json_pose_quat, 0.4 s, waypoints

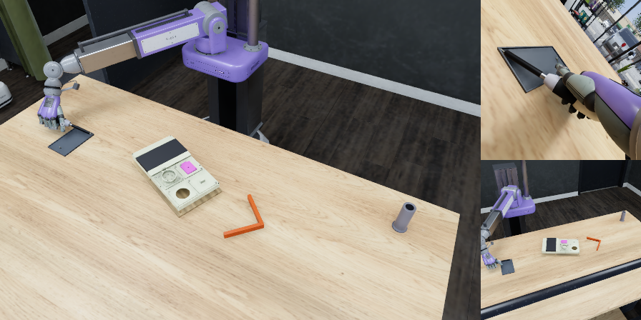R 732 -300 2, 0 -2 -100, 93 37 0, 0, tips 65 97 78, 21 44 87, 5 36 82, -11 34 78, -28 41 73. Base. Camera 1405 923 1021, -62 -34 -71, -50 87 1
{"arm": {"position": [0.732, -0.300, 0.002], "rotation": [0.005, 0.563, 0.826, -0.006], "gripper": 0.000, "thumb": [0.065, 0.097, 0.078], "index": [0.021, 0.044, 0.087], "middle": [0.005, 0.036, 0.082], "ring": [-0.011, 0.034, 0.078], "little": [-0.028, 0.041, 0.073]}, "base": [0.000, 0.000, 0.000]}

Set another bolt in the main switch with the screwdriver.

{"arm": {"position": [0.731, -0.298, -0.006], "rotation": [-0.005, 0.560, 0.828, 0.002], "thumb": [0.065, 0.096, 0.079], "index": [0.021, 0.043, 0.083], "middle": [0.005, 0.036, 0.078], "ring": [-0.011, 0.033, 0.074], "little": [-0.028, 0.040, 0.072]}, "base": [0.000, -0.001, 0.000]}
